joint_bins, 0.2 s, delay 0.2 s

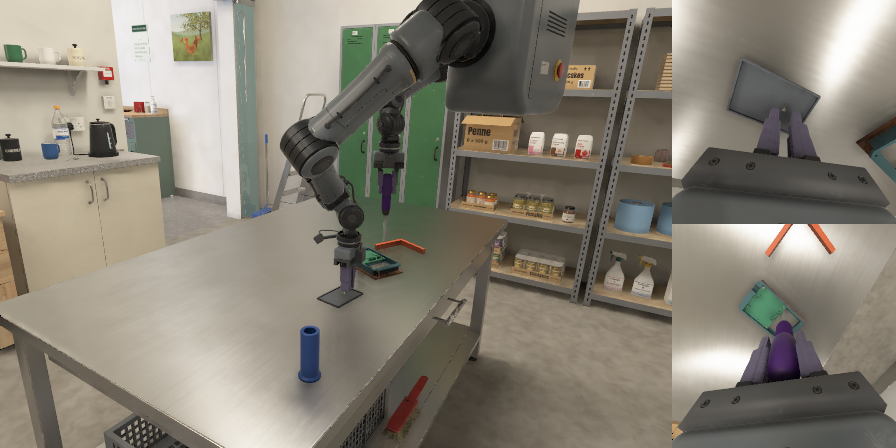R joints 87 26 -113 112 -69 -11 47, 379 -108 261, 0 -1 -100, -79 -61 1, 34. L joints 39 33 -90 88 -55 -39 -32, 317 156 34, 0 0 -100, 28 -96 0, 16. Torso joints 598. Base. Camera -386 1042 561, 62 -73 -29, -76 -65 3

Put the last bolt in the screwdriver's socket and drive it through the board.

128 128 128 128 128 128 128 66 129 128 129 129 126 128 130 44 128 128 128 128
